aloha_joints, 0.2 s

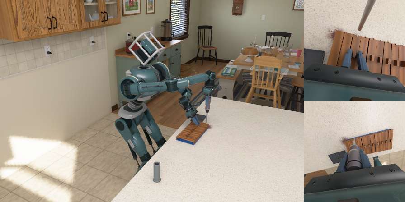R joints 101 -7 -91 48 -81 96 58, 537 62 240, 0 0 -100, -6 -100 0, 33. L joints 45 26 -68 114 -162 91 68, 469 64 46, 59 -2 -81, -4 -100 0, 18. Torso joints 341. Base. Camera 1035 -1652 985, -45 80 -39, 87 49 0
[0.777, 0.461, -1.190, 1.990, -2.829, 1.588, 1.194, 0.16, 1.762, -0.120, -1.582, 0.835, -1.405, 1.669, 1.017, 0.30, 0.341, 0.000, 0.000, 0.000]

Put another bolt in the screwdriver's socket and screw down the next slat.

[0.790, 0.468, -1.203, 1.991, -2.820, 1.582, 1.204, 0.16, 1.762, -0.118, -1.582, 0.838, -1.406, 1.668, 1.019, 0.00, 0.342, 0.000, 0.000, 0.000]
